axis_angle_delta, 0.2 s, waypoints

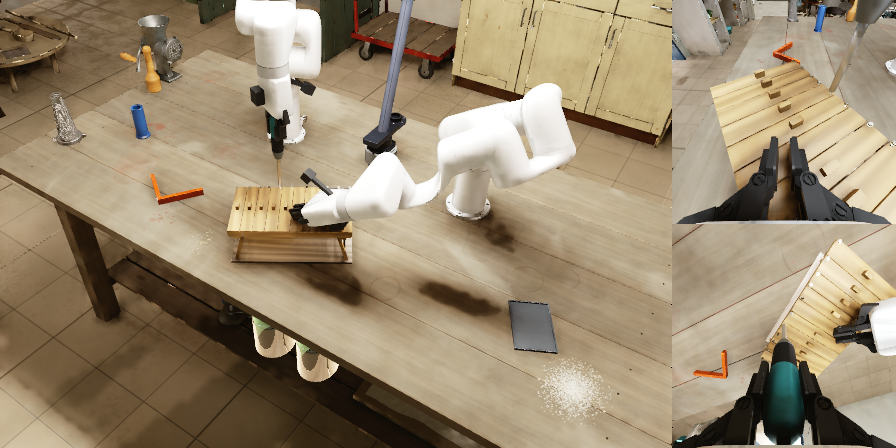R 411 -70 303, 1 0 -100, 41 91 0, 31. L 485 53 140, 5 -87 -49, -100 -6 0, 12. Camera 1419 793 1126, -63 -42 -65, -56 83 0

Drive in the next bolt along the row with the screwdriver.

right position: -0.1 0.0 -0.5; rotation: 0.21 0.97 0.09 0.5; gripper: 0.0
left position: -0.1 0.1 -0.5; rotation: 0.79 0.58 0.20 0.6; gripper: 1.2
